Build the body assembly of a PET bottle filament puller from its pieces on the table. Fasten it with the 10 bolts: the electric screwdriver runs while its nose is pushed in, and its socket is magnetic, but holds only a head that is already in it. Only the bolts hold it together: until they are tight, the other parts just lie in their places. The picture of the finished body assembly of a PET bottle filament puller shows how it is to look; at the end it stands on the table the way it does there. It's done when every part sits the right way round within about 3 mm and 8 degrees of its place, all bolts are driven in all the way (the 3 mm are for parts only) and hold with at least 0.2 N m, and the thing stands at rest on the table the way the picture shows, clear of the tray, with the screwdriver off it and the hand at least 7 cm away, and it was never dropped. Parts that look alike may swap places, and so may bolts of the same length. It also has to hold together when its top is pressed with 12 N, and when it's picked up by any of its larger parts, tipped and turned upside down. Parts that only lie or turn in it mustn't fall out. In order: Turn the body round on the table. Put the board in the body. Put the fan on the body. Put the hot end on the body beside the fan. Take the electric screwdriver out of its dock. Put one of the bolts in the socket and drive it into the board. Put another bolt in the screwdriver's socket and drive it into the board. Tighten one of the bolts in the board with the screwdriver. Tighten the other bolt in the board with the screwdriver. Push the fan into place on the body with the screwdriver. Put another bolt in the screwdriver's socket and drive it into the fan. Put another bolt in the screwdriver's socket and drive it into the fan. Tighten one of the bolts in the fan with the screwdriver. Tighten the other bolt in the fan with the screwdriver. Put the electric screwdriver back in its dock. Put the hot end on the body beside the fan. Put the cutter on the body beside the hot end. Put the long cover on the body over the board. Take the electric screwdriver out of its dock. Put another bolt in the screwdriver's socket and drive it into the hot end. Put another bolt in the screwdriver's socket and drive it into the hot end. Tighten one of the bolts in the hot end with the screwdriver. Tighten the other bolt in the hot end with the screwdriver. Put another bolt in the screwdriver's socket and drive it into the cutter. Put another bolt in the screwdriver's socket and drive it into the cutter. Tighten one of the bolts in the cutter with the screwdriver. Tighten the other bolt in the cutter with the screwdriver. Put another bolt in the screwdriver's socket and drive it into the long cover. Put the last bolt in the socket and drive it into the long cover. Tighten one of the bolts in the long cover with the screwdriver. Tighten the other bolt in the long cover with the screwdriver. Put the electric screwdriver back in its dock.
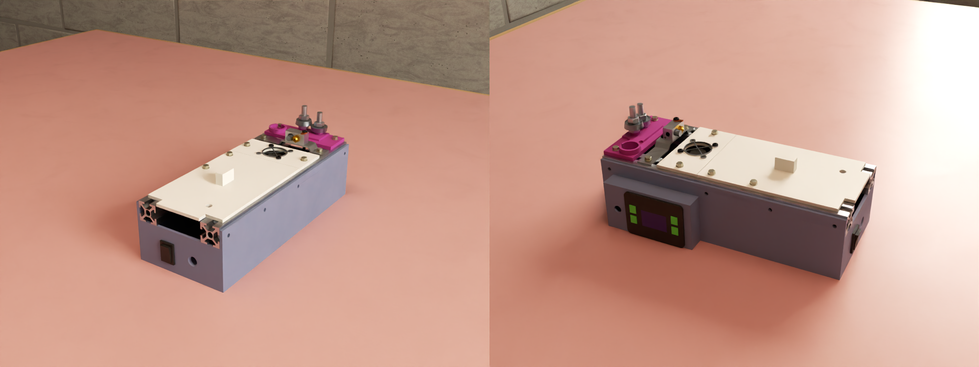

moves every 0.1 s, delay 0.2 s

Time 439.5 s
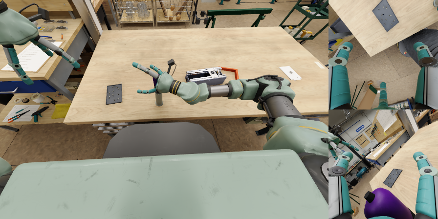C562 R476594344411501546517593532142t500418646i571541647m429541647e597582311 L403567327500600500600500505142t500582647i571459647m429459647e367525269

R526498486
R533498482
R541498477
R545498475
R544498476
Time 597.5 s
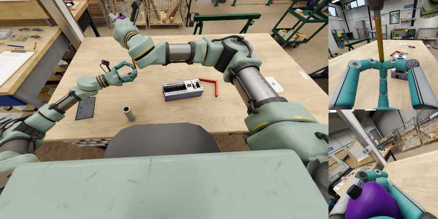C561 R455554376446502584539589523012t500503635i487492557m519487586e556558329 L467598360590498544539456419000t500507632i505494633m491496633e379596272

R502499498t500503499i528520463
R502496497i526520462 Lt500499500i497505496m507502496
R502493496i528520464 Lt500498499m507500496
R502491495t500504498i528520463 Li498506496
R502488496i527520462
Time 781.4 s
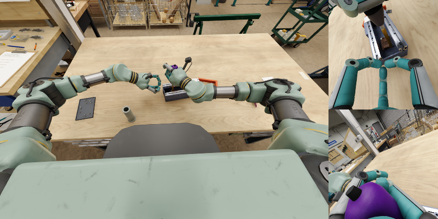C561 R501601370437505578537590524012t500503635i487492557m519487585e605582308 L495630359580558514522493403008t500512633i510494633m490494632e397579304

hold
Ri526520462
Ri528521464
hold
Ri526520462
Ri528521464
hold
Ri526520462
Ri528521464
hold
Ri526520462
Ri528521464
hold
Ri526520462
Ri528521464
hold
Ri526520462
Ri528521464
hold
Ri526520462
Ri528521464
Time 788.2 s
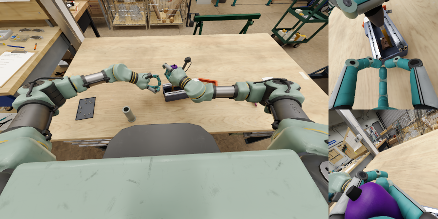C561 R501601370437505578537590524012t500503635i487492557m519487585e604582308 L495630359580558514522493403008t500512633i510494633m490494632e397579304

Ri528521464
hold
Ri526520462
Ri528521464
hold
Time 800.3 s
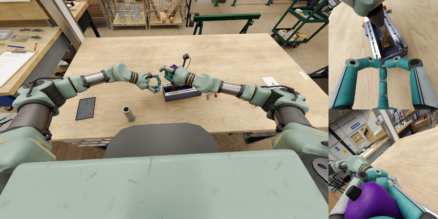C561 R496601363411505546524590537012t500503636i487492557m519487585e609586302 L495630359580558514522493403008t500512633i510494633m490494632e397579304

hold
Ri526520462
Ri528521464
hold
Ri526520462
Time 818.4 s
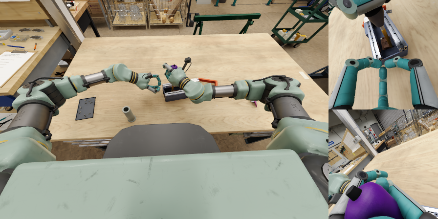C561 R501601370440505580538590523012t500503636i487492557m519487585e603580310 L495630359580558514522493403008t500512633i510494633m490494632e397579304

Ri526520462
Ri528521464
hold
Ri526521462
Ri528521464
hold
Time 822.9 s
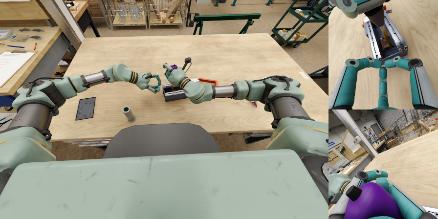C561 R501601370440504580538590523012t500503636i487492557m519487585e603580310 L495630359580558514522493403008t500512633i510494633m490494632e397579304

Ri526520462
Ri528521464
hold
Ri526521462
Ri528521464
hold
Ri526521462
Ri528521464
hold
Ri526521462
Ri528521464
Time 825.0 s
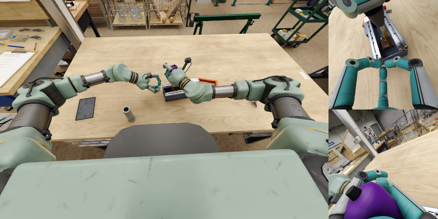C561 R501601370440504580538590523012t500503636i487492557m519487585e603580310 L495630359580558514522493403008t500512633i510494633m490494632e397579304

R501498499t500502498i526521462
R502496499499500501500i528521464
R504495499499500502500
R505495499500500503500t500503499i526521462
R506496500500500503500i528521464
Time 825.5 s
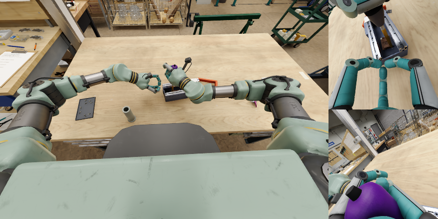C561 R502601370440504580537590523012t500503635i487492557m519487585e604580309 L495630359580558514522493403008t500512633i510494633m490494632e397579304

R506496500499500503500
R506496500499500504500i526520462
R506497499499500504500i528521464
R506497499499500503500
R507496499499500503500i526520462
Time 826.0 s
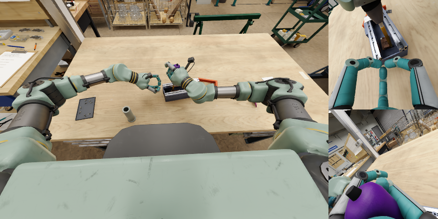C561 R504599370440501580532592523012t500503636i487492557m519487585e606581307 L495630359580558514522493403008t500512633i510494633m490494632e397579304

R506496499499500503500i528521464
R506497499499500504500
R506497499500500504500i526521462
R507496500500500503500i528521464
R507496500499500503500
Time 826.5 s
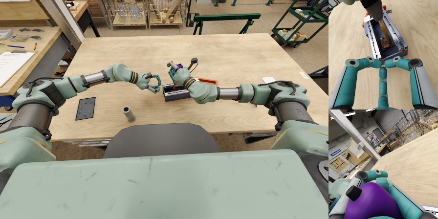C561 R507599370440498580526594522012t500503636i487492557m519487585e608582305 L495630359580558514522493403008t500512633i510494633m490494632e397579304

R506496500499500503500t500504498i526521462
R505497499499501503500i528521464
hold
Ri526520462
Ri528521464
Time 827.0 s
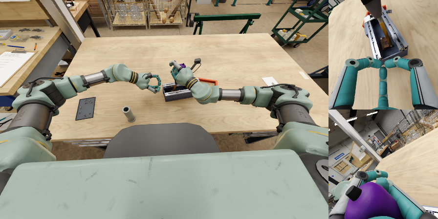C561 R510598371440495580520596521012t500503636i487492557m519487585e610584302 L495630359580558514522493403008t500512633i510494633m490494632e397579304

hold
Ri526521462
Rt500503499i528521464
hold
Ri526521462
Rt500503498i528521464
hold
Rt500502498i526521462
Ri528521464
hold
Ri526521462
Rt500503499i528521464
hold
Ri526521462
Ri528521464
hold
Ri526521462
Ri528521464
hold
Ri526520462
Ri528521464
hold
Ri526521462
Ri528521464
hold
Ri526521462
Ri528521464
hold
Ri526520462
Ri528521464
hold
Rt500504498i526521462
Ri528521464
hold
Ri526521462
Ri528521464
hold
Rt500503498i526521462
Ri528521464
hold
Rt500502499i526521462
Ri528521464
hold
Ri526521462
Ri528521464
hold
Ri526520462
Ri528521464
hold
Ri526521462
Ri528521464
hold
Ri526521462
Ri528521464
hold
Ri526520462
Ri528521464
hold
Ri526521462
Ri528521464
hold
Ri526521462
Ri528521464
hold
Ri526521462
Ri528521464
hold
Ri526520462
Ri528521464
hold
Ri526520462
Ri528521464
hold
Ri526521462
Ri528521464
hold
Ri526521462
Ri528521464
hold
Ri526521462
Ri528521464
hold
Ri526521462
Ri528521464
hold
Ri526520462
Ri528521464
hold
Ri526521462
Ri528521464
hold
Ri526521462
Ri528521464
hold
Ri526520462
Ri528521464
hold
Ri526521462
Ri528521464
hold
Ri526521462
Ri528521464
hold
Ri526520462
Ri528521464
hold
Ri526521462
Ri528521464
hold
Ri526521462
Ri528521464
hold
Ri526520462
Ri528521464
hold
Ri526521462
Ri528521464
hold
Ri526521462
Ri528521464
hold
Ri526520462
Ri528521464
hold
Ri526521462
Ri528521464
hold
Ri526521462
Ri528521464
hold
Ri526520462
Ri528521464
hold
Ri526521462
Ri528521464
hold
Ri526521462
Ri528521464
hold
Ri526520462
Ri528521464
hold
Ri526521462
Ri528521464
hold
Ri526521462
Ri528521464
hold
Ri526520462
Ri528521464
hold
Ri526520462
Ri528521464
hold
Ri526521462
Ri528521464
hold
Ri526521462
R500499500i528521464
R500500500
R500501500i526521462
R499501499i528521464
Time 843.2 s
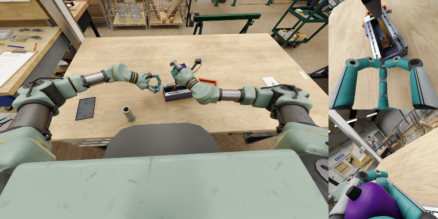C561 R510598371441495580520596521012t500503635i487492557m519487585e610584302 L495630359580558514522493403008t500512633i510494633m490494632e397579304

R499500499
R499500499i526520462
Ri528521464
hold
Ri526521462
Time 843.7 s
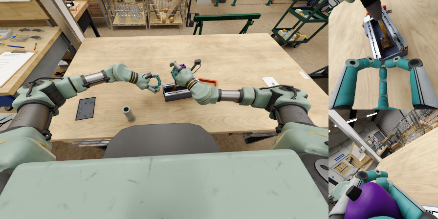C561 R510599371441495580520596521012t500503635i487492557m519487585e610585302 L495630359580558514522493403008t500512633i510494633m490494632e397579304

Ri528521464
hold
Ri526521462
Ri528521464
hold
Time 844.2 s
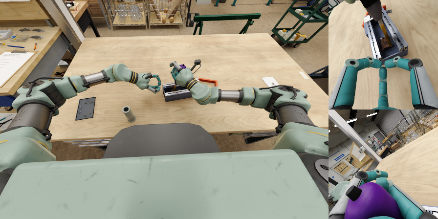C561 R510599371441495580520596521012t500503636i487492557m519487585e610585302 L495630359580558514522493403008t500512633i510494633m490494632e397579304

Ri526520462
Ri528521464
hold
Ri526521462
Ri528521464
hold
Ri526521462
Ri528521464
hold
Ri526520462
Ri528521464
hold
Ri526521462
Ri528521464
hold
Ri526521462
Ri528521464
hold
Ri526520462
Ri528521464
hold
Ri526520462
Ri528521464
hold
Ri526521462
Ri528521464
hold
Ri526521462
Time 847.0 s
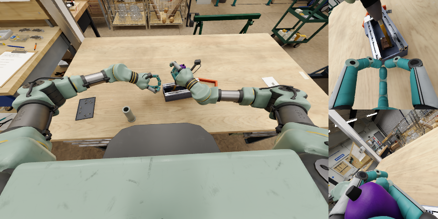C561 R510599371441495580520596521012t500503636i487492557m519487585e610585302 L495630359580558514522493403008t500512633i510494633m490494632e397579304

Ri528521464
hold
Ri526521462
Ri528521464
hold
Ri526520462
Ri528521464
hold
Ri526521462
Ri528521464
hold
Ri526521462
Ri528521464
hold
Ri526520462
Ri528521464
hold
Ri526521462
Ri528521464
hold
Ri526521462
Ri528521464
hold
Ri526520462
Ri528521464
hold
Ri526520462
Ri528521464
hold
Ri526521462
Ri528521464
hold
Ri526521462
Ri528521464
hold
Ri526521462
Ri528521464
hold
Ri526520462
Ri528521464
hold
Ri526521462
Ri528521464
hold
Ri526521462
Ri528521464
hold
Ri526520462
Ri528521464
R500499499
R500499500i526521462
Ri528521464
R500499499
Ri526521462
Ri528521464
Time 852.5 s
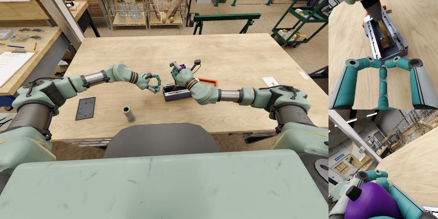C561 R510599371441495580520596521012t500503635i487492557m519487585e610585302 L495630359580558514522493403008t500512633i510494633m490494632e397579304

R500499499
Ri526520462
Ri528521464
hold
Ri526520462
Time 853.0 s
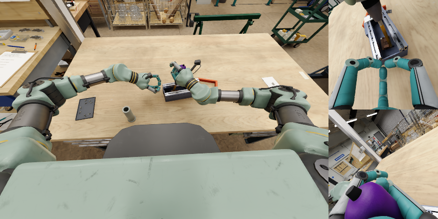C561 R510600371441495580520596521012t500503635i487492557m519487585e610585302 L495630359580558514522493403008t500512633i510494633m490494632e397579304

R499499498i528521464
hold
Ri526520462
R500499499i528521464
hold
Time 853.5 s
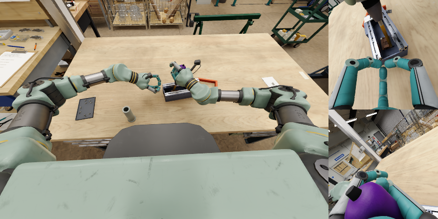C561 R510600371441495580520596521012t500503635i487492557m519487585e610585302 L495630359580558514522493403008t500512633i510494633m490494632e397579304

Ri526520462
Ri528521464
hold
Ri526520462
Ri528521464
hold
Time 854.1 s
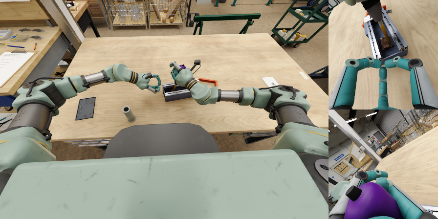C561 R510600371441495580520596521012t500503636i487492557m519487585e610585302 L495630359580558514522493403008t500512633i510494633m490494632e397579304

Ri526520462
Ri528521464
hold
Ri526520462
Ri528521464
hold
Ri526520462
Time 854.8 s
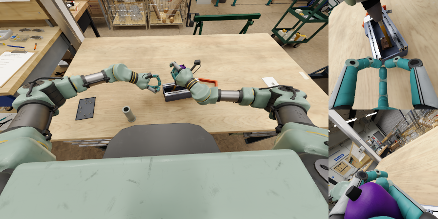C561 R510600371441495580520596521012t500503636i487492557m519487585e610585302 L495630359580558514522493403008t500512633i510494633m490494632e397579304

Ri528521464
hold
Ri526520462
Ri528521464
hold
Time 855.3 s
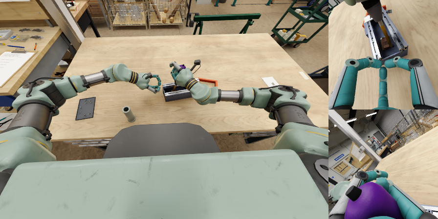C561 R510600371441495580520596521012t500503636i487492557m519487585e610585302 L495630359580558514522493403008t500512633i510494633m490494632e397579304

Ri526520462
Ri528521464
hold
Ri526520462
Ri528521464
hold
Ri526520462
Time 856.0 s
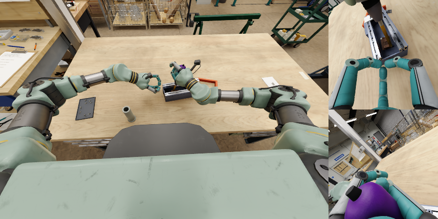C561 R510600371441495580520596521012t500503636i487492557m519487585e610585303 L495630359580558514522493403008t500512633i510494633m490494632e397579304

Ri528521464
hold
Ri526520462
Ri528521464
hold
Ri526520462
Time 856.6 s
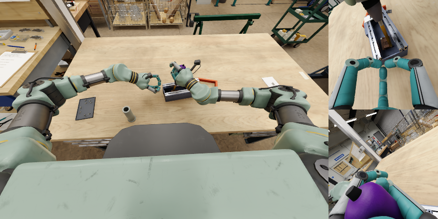C561 R510600371441495580520596521012t500503636i487492557m519487585e610585303 L495630359580558514522493403008t500512633i510494633m490494632e397579304

Ri528521464
hold
Ri526520462
Ri528521464
hold
Ri526520462
Ri528521464
hold
Ri526520462
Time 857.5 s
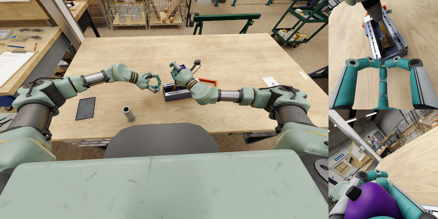C561 R510600371441495580520596521012t500503636i487492557m519487585e610585303 L495630359580558514522493403008t500512633i510494633m490494632e397579304

Ri528521464
hold
Ri526520462
Ri528521464
hold
Ri526520462
Ri528521464
hold
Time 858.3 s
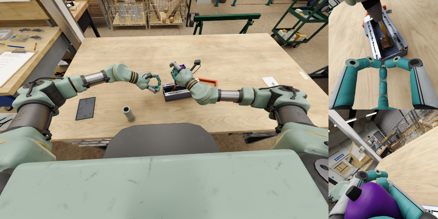C561 R510600371441495580520596521012t500503636i487492557m519487585e610585303 L495630359580558514522493403008t500512633i510494633m490494632e397579304

Ri526520462
Ri528521464
hold
Ri526520462
Ri528521464
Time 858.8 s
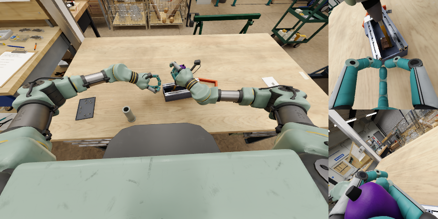C561 R510600371441495580520596521012t500503636i487492557m519487585e610585303 L495630359580558514522493403008t500512633i510494633m490494632e397579304

hold
Ri526520462
Ri528521464
hold
Ri526520462
Ri528521464
hold
Ri526520462
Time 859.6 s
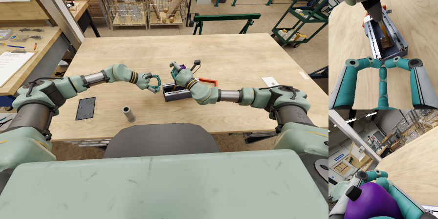C561 R510600371441495580520596521012t500503636i487492557m519487585e610585303 L495630359580558514522493403008t500512633i510494633m490494632e397579304

Ri528521464
hold
Ri526520462
Ri528521464
hold
Ri526520462
Ri528521464
hold
Ri526520462
Ri528521464
hold
Ri526520462
Ri528521464
hold
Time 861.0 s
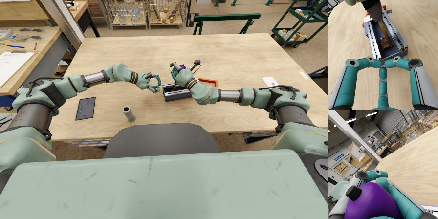C561 R510600371441495580520596521012t500503636i487492557m519487585e610585302 L495630359580558514522493403008t500512633i510494633m490494632e397579304

Ri527520462
Ri528521464
R500498499
R500497499i526520462
R500496499i528521464
